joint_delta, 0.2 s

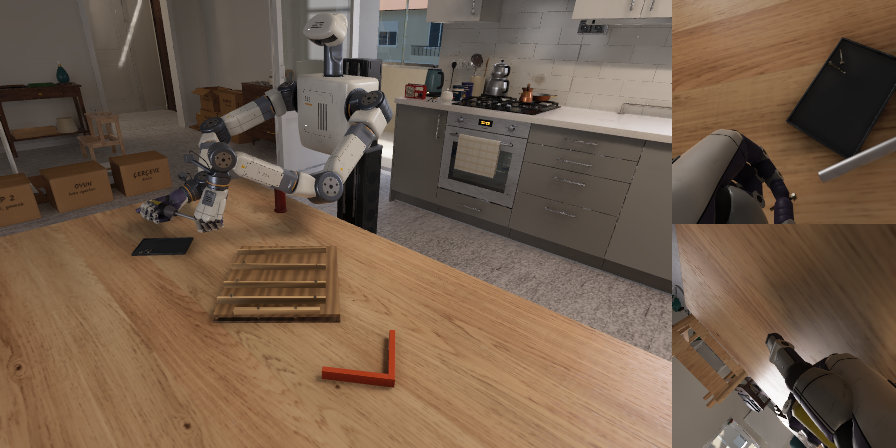R joints 67 22 -95 74 -14 -55 -88, 772 -100 101, 91 12 40, 41 -16 -90, 0, tips 68 94 80, 21 43 84, 5 41 81, -11 39 78, -29 45 75. L joints 50 7 -24 73 24 -102 50, 644 107 56, -33 -34 -88, -84 -33 44, 0, tips 18 -41 106, 19 -53 107, 6 -45 63, -10 -43 56, -22 -42 51. Torso joints 607. Base. Camera 1121 1095 564, -64 -64 -43, -71 70 1

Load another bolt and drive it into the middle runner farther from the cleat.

R502502501504507500496500t498501501i500499496m500501495r500500494l500500498 L534506473452562522488500t501496497i501505497m500500501r500500500l500500500 T499
